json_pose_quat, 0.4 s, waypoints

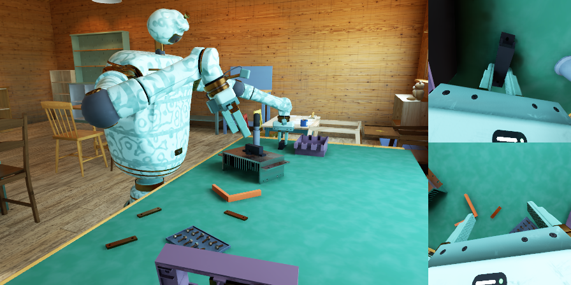R 507 -249 273, 41 18 -89, 58 -81 10, 110. L 436 666 27, 0 1 -100, -100 -1 0, 23. Base. Camera 802 -1062 445, -41 88 -23, 91 41 -1
{"right": {"position": [0.507, -0.249, 0.273], "rotation": [0.022, -0.922, -0.311, -0.231], "gripper": 0.110}, "left": {"position": [0.436, 0.666, 0.027], "rotation": [0.000, -0.711, 0.703, 0.004], "gripper": 0.023}, "base": [0.000, 0.000, 0.000]}

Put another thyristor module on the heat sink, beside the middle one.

{"right": {"position": [0.467, -0.277, 0.255], "rotation": [0.023, -0.964, -0.238, -0.118]}, "left": {"rotation": [0.001, -0.711, 0.703, 0.003], "gripper": 0.000}}
